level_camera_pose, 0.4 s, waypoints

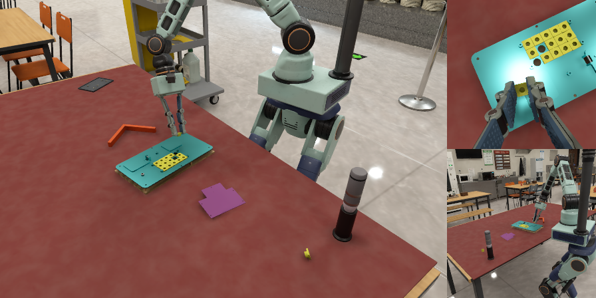R -160 592 998, 19 90 -40, -82 -8 -57, 18. Base. Camera 671, 0 56 83, 100 1 0
R460648500519590460418492443018 B500500500

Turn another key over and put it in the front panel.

R460647486509598483427495432013
